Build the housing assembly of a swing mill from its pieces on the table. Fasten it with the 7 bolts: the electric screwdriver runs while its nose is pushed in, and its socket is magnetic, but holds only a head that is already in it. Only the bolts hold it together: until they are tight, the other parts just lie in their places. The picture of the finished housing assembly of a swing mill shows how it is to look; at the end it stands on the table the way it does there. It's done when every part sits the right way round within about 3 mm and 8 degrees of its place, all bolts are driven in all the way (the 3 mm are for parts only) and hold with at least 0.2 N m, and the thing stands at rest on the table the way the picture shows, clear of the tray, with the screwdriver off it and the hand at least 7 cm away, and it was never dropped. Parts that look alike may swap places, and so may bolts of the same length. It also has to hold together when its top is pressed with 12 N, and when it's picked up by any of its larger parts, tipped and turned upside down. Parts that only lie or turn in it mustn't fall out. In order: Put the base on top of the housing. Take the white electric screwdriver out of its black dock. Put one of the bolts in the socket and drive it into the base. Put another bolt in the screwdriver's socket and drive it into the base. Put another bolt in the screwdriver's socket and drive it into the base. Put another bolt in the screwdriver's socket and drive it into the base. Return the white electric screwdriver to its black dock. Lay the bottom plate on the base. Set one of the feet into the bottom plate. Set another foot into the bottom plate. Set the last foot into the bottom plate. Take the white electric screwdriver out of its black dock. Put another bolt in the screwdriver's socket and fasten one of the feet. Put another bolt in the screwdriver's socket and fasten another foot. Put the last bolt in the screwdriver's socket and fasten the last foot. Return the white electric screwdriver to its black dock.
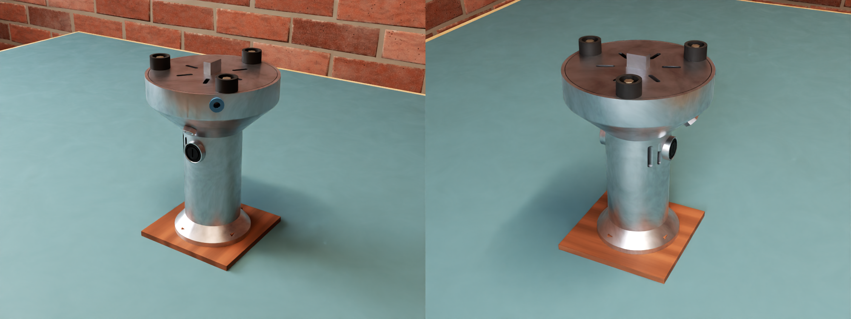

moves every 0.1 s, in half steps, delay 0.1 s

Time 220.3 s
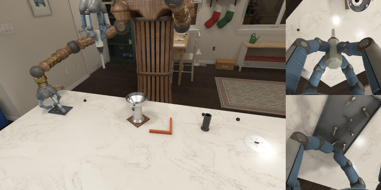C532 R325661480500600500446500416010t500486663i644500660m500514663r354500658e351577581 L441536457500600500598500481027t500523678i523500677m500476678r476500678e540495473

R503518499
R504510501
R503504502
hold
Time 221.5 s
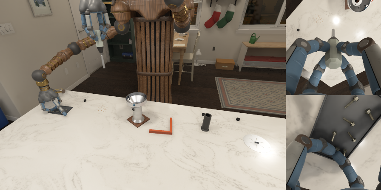C532 R325667480500600500446500416000t500492663i643500661m500510663r354500658e352579580 L441536457500600500598500481027t500523678i523500677m500476678r476500678e540495473

Rt500502498i498500502r508500506
Rt500502499i498500501r508500506
Rr507500505
Ri499500501r506500504 Li473503484
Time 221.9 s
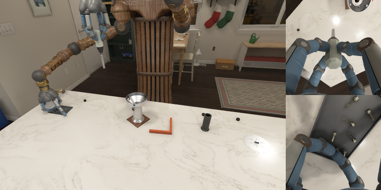C532 R325667480500600500446500416000t500492661i638500664m500509661r363500664e352579580 L441536457500600500598500481027t500523678i523500677m500476678r476500678e540495473

R502498504500500500500i499500501r506500505
R502496504i497500502r507500505
R501494503i496500503m500497499r508500505
R502494501m500498499r507500504
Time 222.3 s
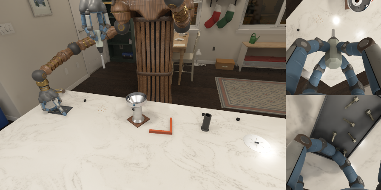C532 R325667480500600500446500416000t500492662i637500665m500509661r367500668e352579580 L441536457500600500598500481027t500523678i523500677m500476678r476500678e540495473

R503494502t500501499r506500504
R503492502i498500501
R501492503i499500500r503500502
Rr501500500
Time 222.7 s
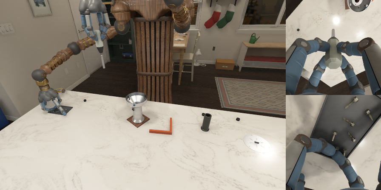C532 R325666480500600500446500416000t500492662i635500666m500509662r372500671e351579580 L441536457500600500598500481027t500523678i523500677m500476678r476500678e540495473

Ri496500502m500499499r499500499
Ri494500504r498500499
Ri495500503r498500499
Rt500501500r498500499
Ri497500502
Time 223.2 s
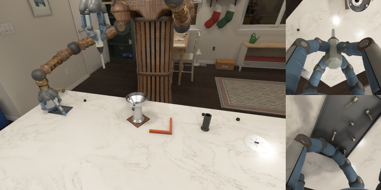C532 R325666480500600500446500416000t500492662i633500667m500509662r370500670e351578580 L441536457500600500598500481027t500523678i523500677m500476678r476500678e540495473

hold
hold
Rr499500499
hold
Ri498500502
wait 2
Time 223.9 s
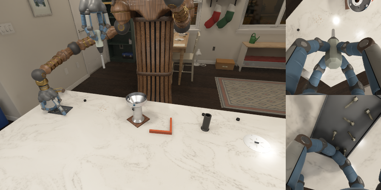C532 R325666480500600500446500416000t500493662i634500667m500509662r369500669e351578580 L441536457500600500598500481027t500523678i523500677m500476678r476500678e540495473

Ri498500501
Ri499500501
Ri498500501
R502496501
R503484502i499500500
R503470502i497500502 Lr530499481
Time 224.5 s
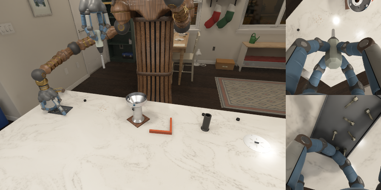C532 R325665480500600500446500416000t500493662i634500667m500509662r369500669e351578580 L441536457500600500598500481027t500523678i523500677m500476678r476500678e540495473

R509452501 Lt499477485
R517436500e491472499 Lt499477485
R536424498499500497500 Lt499477485
R554418496498500496500 Lt499477486
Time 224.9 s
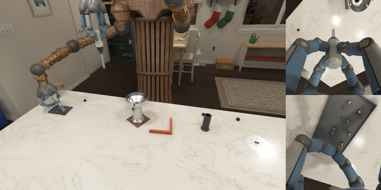C532 R328654480500600500446500416000t500493662i631500669m500509662r369500669e350574582 L441536457500600500598500481027t500523677i523500677m500476678r476500678e540495473

R564420496494500488500e494480508 Lt499477486
R564422496489498480500 Lt499477486
R562426494487498474500 Lt499477486
R565430494483500469500 Lt499477486
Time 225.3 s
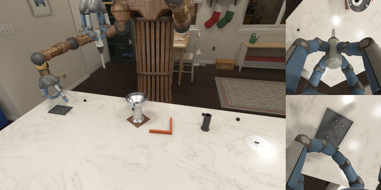C532 R341637478510599494446500416000t500493662i631500669m500509662r369500669e348570586 L441536457500600500598500481027t500523677i523500677m500476678r476500678e540495473

R562434494481500468500e505520521 Lt499477486
R558440497479500466500 Lt499477486
R562446494479498466500 Lt499477486
R563450493479498466500 Lt499477486
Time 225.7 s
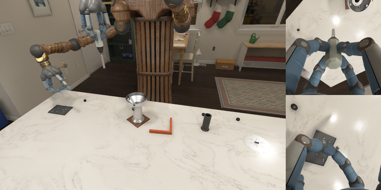C532 R355624477532593480446500416000t500493662i631500669m500509662r369500669e349574592 L441536457500600500598500481027t500523677i523500677m500476678r476500678e540495473

R563454493481498465500e515540510 Lt499477486
R559458495481500465500 Lt499477486
R559464495479500466500 Lt499477486
R562468494479500466500 Lt499477486
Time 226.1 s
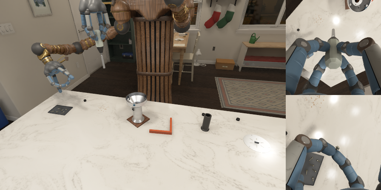C532 R368614475553579468447501415000t500493662i631500669m500509662r369500668e352582596 L441536457500600500598500481027t500523677i523500677m500476678r476500678e540495473

R561470496479500466500 Lt499477486
R561470496480498469500e530558506 Lt499477486i474503484
R559476495480498469500 Lt499477486
R561482493479500466500 Lt499477486
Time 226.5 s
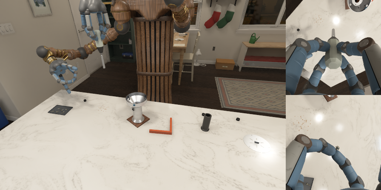C532 R382607473569559458447501415000t500493662i631500669m500509662r369500668e358595599 L441536457500600500598500481027t500523677i523500677m500476678r476500678e540495473

R562484492479500466500 Lt499477486
R563484490479500466500e549570495 Lt499477486
R565488494480498469500 Lt499477486
R564492498480500469500 Lt499477486
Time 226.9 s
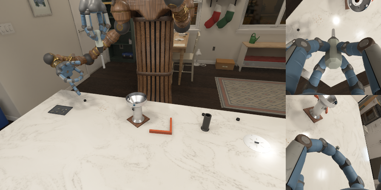C532 R395603471580534451448501415000t500493662i631500669m500509662r369500668e368610599 L441536457500600500598500481027t500523677i523500677m500476678r476500678e540495473

R564494498481500468500 Lt499477486
R564494496478500468500e574570491 Lt499477486
R563498493480500469500 Lt499477486
R562500492480500469500 Lt499477486
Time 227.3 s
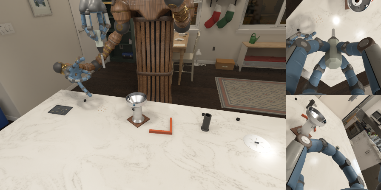C532 R407601470585510448448500415000t500493662i631500669m500509662r369500668e384626599 L441536457500600500598500481027t500523677i523500677m500476678r476500678e540495473

R564502488480498469500 Lt499477486
R567502488482498470500 Lt499477486
R570502480488500479500e566538478 Lt499477486
R570500473494500488500 Lt499477486
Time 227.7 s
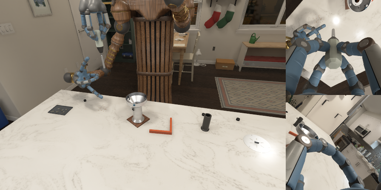C532 R421601467584483449448500414000t500493662i631500669m500509662r369500668e403640594 L441536457500600500598500481027t500523677i523500677m500476678r476500678e540495473

R567500471496500495500 Lt499477486i474503485
R561500472e516508480 Lt499477486
R548498477 Lt499477486
R534496487 Lt499477486
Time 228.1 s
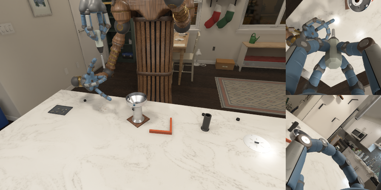C532 R436601460583476450448500414000t500493662i631500669m500509662r369500668e411644590 L441536457500600500598500481027t500523677i523500677m500476678r476500678e540495473

R518496495 Lt499477486
R507498500 Lt499477486
Lt499477486
Lt499477486
Rt500501499 Lt499477486
Lt499477486
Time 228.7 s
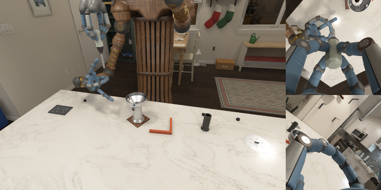C532 R439601458583477450448500415000t500493662i631500669m500509662r369500668e412645589 L441536457500600500598500481027t500523677i523500677m500476678r476500678e540495473

Lt499477486
R503498502 Lt499477486
Lt499477486
Lt499477486
Lt499477486
Lt499477486
Lt499477486
Lt499477486
Lt499477486
Lt499477486
Lt499477486
Lt499477486
Lt499477486m497531479
Lt499477486
Lt499477486
Lt499477486
Lt499477486
Lt499477486
Lt499477486
Lt499477486
Lt499477486
Lt499477486
Lt499477485
Lt499477485
Lt499477485
Lt499477485
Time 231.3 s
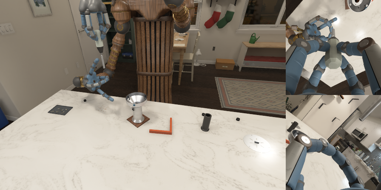C532 R439601458583477450448500415000t500493662i631500669m500509662r369500668e412645589 L441536457500600500598500481027t500523677i523500678m500476678r477500678e540495473

Lt499477486
Lt499477486
Lt499477486
Lt499477485
Lt499477485
Lt499477485
Rm501498499 Lt499477486
Lt499477486
Lt499477486
Lt499477486m496531479
Lt499477486
Lt499477486i475503485
Rm500499499 Lt499477485
Lt499477485
Lt499477486r531499480
Lt499477486
Lt499477486
Lt499477486
Lt499477486
L503498502500502500500t499477486
L501504503500504500500t499477486
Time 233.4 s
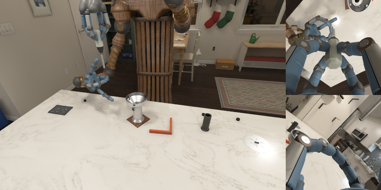C532 R439601458583477450448500415000t500493662i631500669m500509662r369500668e412645589 L441536457500600500598500481027t500523677i523500677m500476678r477500678e540495473

Rm499498499 L499512502500508500500t499477486
L495522504499514502500t499477486
L491528506499520502500t499477486
L488530506500522500500t499477485e488518496
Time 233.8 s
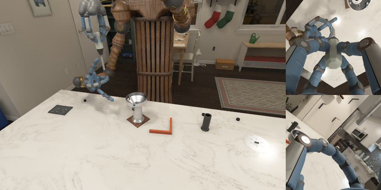C532 R439601458583477450448500415000t500493662i631500669m500509662r369500668e412645589 L440539457500600500597500474027t500523677i523500677m500476678r477500678e539497472

L488532506500522500500t499477486
L494530505499516502500t499477486
L499528504499508502500t499477486
L503520502t499477486
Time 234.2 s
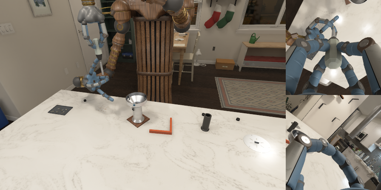C532 R439601458583476450448500415000t500492662i631500669m500509662r369500668e413644589 L437547458500600499592500460027t500523677i523500677m500476678r477500678e538501471

L506514502t499477486
L505506503t499477486
Lt499477486
Lt499477486
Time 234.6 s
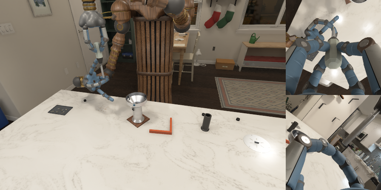C532 R439601458583477450448500415000t500492662i631500669m500509662r369500668e413644589 L437551458499600499591500459027t500523677i523500677m500476678r477500678e539504469

Lt499477486
Lt499477486
Lt499477486
Lt499477486
Lt499477486
Lt499477486
Lt499477486
Rm500498499 Lt499477486
Lt499477486
Lt499477486i475503486
Lt499477486
Lt499477486
Lt499477486
Lt499477486
Lt499477486
Lt499477486
Lt499477486
Lt499477486
Lt499477486
Lt499477486r531500480
Lt499477486
Lt499477486
Lt499477486
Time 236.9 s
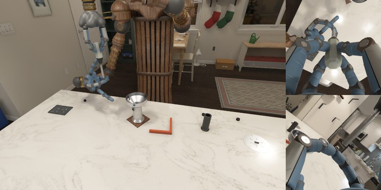C532 R439601458583477450448500415000t500492662i631500669m500509662r369500668e412644589 L437551458499600499591500459027t500523677i523500678m500476678r477500678e539504469

Lt499477486
Lt499477486
Lt499477486
Lt499477486
Lt499477486
Lt499477486
Lt499477486
Lt499477486r531499480
Lt499477486
Lt499477486
Lt499477486
Lt499477486
Lt499477486
L503498502t499477486
L509504504t499477486
L514510505t499477486e509504497
L512510504t499477486
R503496502 L505504503t499477486
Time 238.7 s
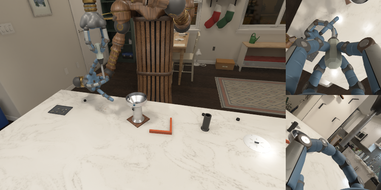C532 R439601458583477450448500415000t500492662i631500669m500509662r369500668e412644589 L438553458499600499591500459027t500523677i523500678m500476678r477500678e540504469

L502500504t499477486
L502500504t499477486
Rm501498499 L503500502t499477486
L502498501t499477486
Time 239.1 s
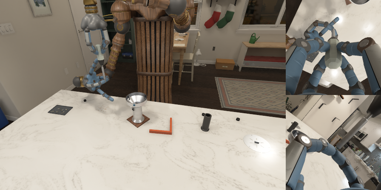C532 R439601458583477450448500415000t500492662i631500669m499509662r369500668e412645589 L438554459499600499591500459027t500523677i523501678m500476678r477500678e541505468

L504498501t499477486
Lt499477486
L503496502t499477486
Rt500501499m500498498 L501496503t499477486
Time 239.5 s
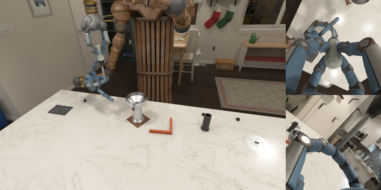C532 R439601458583477450448500415000t500492662i631500669m500509663r369500668e412645589 L439555458499600499591500459027t500523677i523501678m500476678r477500678e541505468

Lt499477486
L499496504t499477486
L499496504t499477486
L501498503t499477486
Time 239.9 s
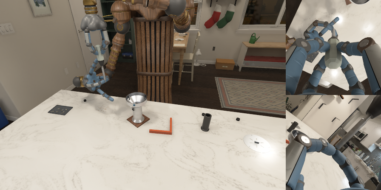C532 R439601458583477450448500415000t500492662i631500669m501509662r369500668e412645589 L438555458500600499591500459027t500523677i523501678m500476678r477500678e540505469

Lt499477486
Lt499477486
L506496502t499477486
Lt499477486
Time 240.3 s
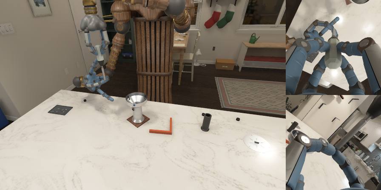C532 R439601458583477450448500415000t500492662i631500669m500509662r369500668e412645589 L438555458500600499591500459027t500523677i523501678m500476678r477500678e540505469

L507498500t499477486r531500480
L507498500t499477486
L504494501t499477486
L503492502t499477486
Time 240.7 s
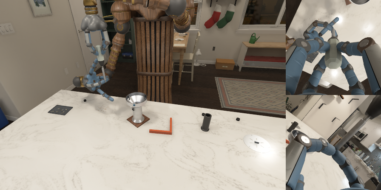C532 R439601458583477450448500415000t500492662i631500669m500509662r369500668e412645589 L438555458500600499591500459027t500523677i523501678m500476678r477501678e541505468

Rm499498498 L502490504t499477486
L505490503t499477486
Lt499477486
Lt499477486
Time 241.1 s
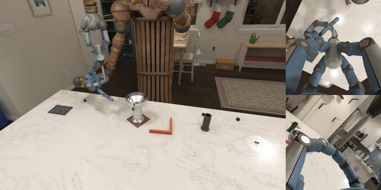C532 R439600458583477450448500415000t500492662i631500669m500509662r369500668e412645589 L439554458500600499591500459027t500523677i523501678m500476678r477501678e541505468

Rm500498499 Lt499477486
Lt499477486
Lt499477486
Lt499477486
Lt499477486
Lt499477486
Lt499477486
Lt499477486
Lt499477486
Lt499477486
Lt499477486
Lt499477486
Lt499477486
Lt499477486
Lt499477486
Lt499477486
Lt499477486
Lt499477486
Lt499477486
Lt499477486
Lt499477486
Lt499477486
Lt499477486
Lt499477486
Lt499477486
Lt499477486
Lt499477486
Lt499477486
Lt499477486
Lt499477486
Lt499477486
Lt499477486
Lt499477486
Lt499477486
Lt499477486
Lt499477486
Lt499477486
Lt499477486
Lt499477486
Lt499477486
Lt499477486
Lt499477486
Lt499477486
Lt499477486
Lt499477486
Lt499477486
Lt499477486
R503500502m500499499 Lt499477486
Rt500501500m500499500 Lt499477486
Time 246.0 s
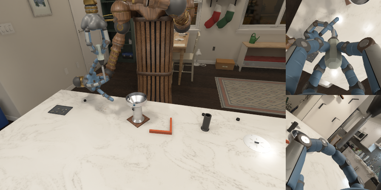C532 R439601458583477450448500415000t500492662i631500669m500509662r369500668e412645589 L439554458499600499591500459027t500523677i523501678m500476678r477501678e541505468

Rt500499500m500501500 Lt498477486
Rt500498500m500502500 Lt498477486
Rt500497500m500503500 Lt498477486
Rt500496500m500504500 Lt498477486
Rt500496500i506500496r494500496 Lt498477486
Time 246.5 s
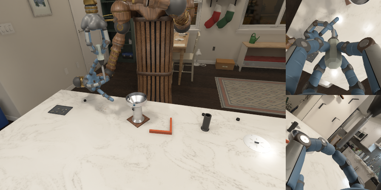C532 R439601458583477450448500415001t500490662i631500669m500511662r369500668e412645589 L439554458499600499591500459027t500523677i523501678m500476678r477501678e541505468

Ri510500493r490500493 Lt498477486
Rt500498501i511500491m500501501r489500492 L503490502t498477486
Ri508500493r492500493 L503478502t498477486m497531480
Ri506500495r495500496 L516472499t498477486e503488502
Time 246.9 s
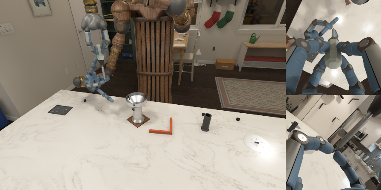C532 R439601458583477450448500415008t500486662i640500663m500513662r360500663e412645589 L439554458499600499591500459027t500523677i523501678m500476678r477501678e541505468

Rr497500497 L537480489500498500500t498477486
Rr498500498 L559496478502494501500t498477486e548498487
L577512470502492501500t498477486
L584522466500492500500t498477486
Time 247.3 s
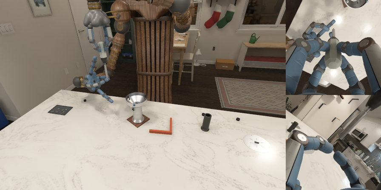C532 R439601458583476450448500415009t500486663i646500658m500514663r355500658e412645589 L445551456499600500592501461027t500523677i523501678m500476678r477501678e547503467

L584528466501492498500t498477486e572516480
R501498503 L583532465501490498500t498477486
L585534464500490500500t498477486e575520486
L585536464500490500500t498477486
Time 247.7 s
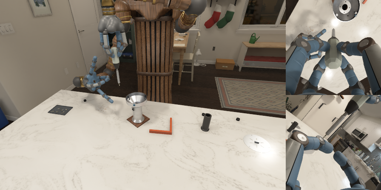C532 R439601458583477450448500415009t500486663i646500658m500514663r354500657e413644589 L463557447499600500594500467027t500523677i523501678m500476678r477501678e565506463

L583536468501492498500t498477486e571522493
L573538472501492498500t498477486
L562542477500492500500t498477486i475502486
L549546483500492500500t498477486e541526497
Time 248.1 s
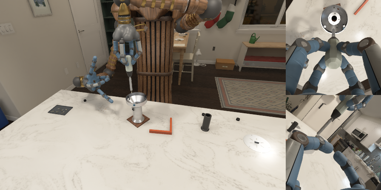C532 R439601458583477450448500415009t500486663i646500658m500514663r354500657e412645589 L480566440499600500596500474027t500523677i523501678m500476678r477501678e582511461

L534550489500494500500t498477486
L518552495500496500500t498477486
L506552502500496500500t498477486e502528494
L499546504500496500500t498477486
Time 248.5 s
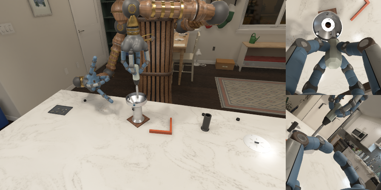C532 R439601458583477450448500415009t500486663i646500658m500514663r354500657e412645589 L488578437499600500598501478027t500523677i523501678m500476678r477501678e589517460

L501532503t498477486
L503518502t498477486
L503506502t498477486
Lt498477486
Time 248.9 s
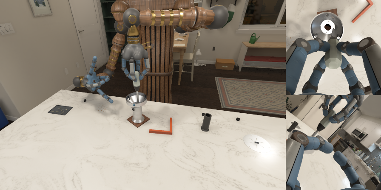C532 R439601458583477450448500415009t500486663i646500658m500514663r354500657e412645589 L488586437499600500598501480027t500523677i523501678m500476678r477501678e590521459

Lt498477486
Lt498477486
Lt498477486
Lt498477486
Lt498477486
Lt498477486
Lt498477486
Lt498477486
Lt498477486
